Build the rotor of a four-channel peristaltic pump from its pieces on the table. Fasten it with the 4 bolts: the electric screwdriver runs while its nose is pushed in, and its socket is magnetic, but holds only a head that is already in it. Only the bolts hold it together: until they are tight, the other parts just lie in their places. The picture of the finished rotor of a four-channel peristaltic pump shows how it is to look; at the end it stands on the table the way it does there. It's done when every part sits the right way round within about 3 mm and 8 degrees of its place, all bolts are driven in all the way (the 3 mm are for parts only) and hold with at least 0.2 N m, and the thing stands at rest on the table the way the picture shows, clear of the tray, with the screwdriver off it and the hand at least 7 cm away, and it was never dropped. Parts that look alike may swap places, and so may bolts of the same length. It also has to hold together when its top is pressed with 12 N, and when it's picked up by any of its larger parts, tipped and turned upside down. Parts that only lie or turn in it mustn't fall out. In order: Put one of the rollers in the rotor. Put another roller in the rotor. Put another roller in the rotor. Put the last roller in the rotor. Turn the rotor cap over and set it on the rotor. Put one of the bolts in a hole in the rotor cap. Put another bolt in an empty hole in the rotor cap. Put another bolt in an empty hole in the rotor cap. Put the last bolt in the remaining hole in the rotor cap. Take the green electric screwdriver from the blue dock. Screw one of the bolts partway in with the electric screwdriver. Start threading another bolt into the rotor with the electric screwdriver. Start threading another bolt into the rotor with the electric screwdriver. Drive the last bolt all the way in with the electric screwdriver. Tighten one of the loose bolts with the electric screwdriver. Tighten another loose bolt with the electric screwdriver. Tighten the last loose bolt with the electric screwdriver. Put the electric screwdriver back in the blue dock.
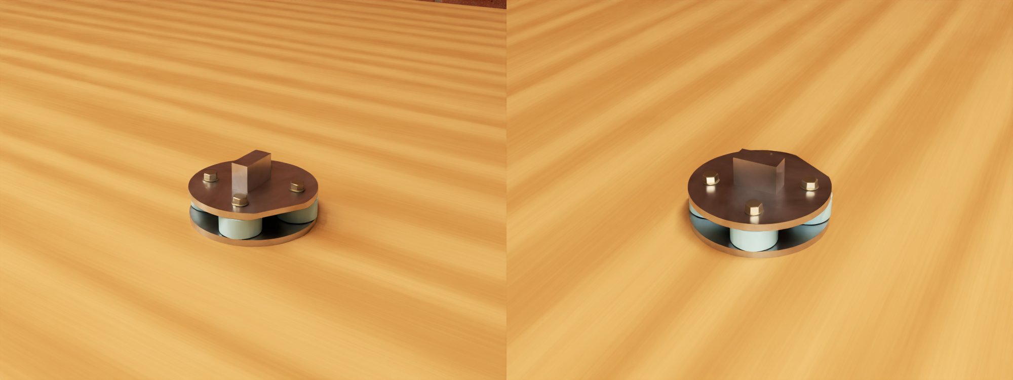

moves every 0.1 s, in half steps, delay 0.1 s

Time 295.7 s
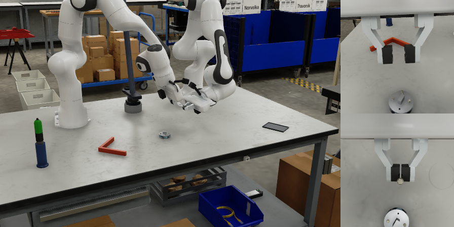C520 R506648692530594515546500411013e407530717 L516656697415528456455503589002e545534769

L470506487
L486506493
hold
L500500500
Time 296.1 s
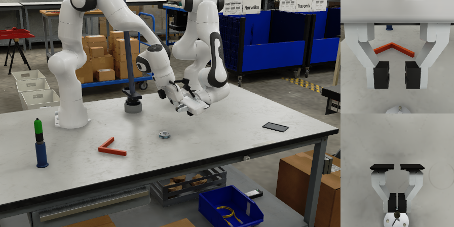C520 R506648692530594515546500411013e407530717 L509657694414526456454500589002e542535766

R502500501
hold
hold
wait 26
R502506501e507502507
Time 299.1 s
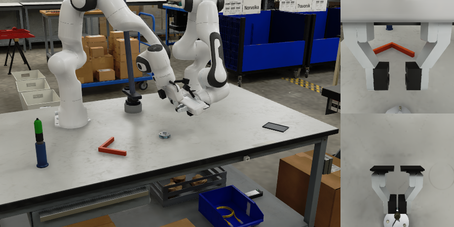C520 R506648692530594515546500411013e407530717 L509657694414526456454500589002e542535765

R505516503
R508520506
R509520504
R509514504
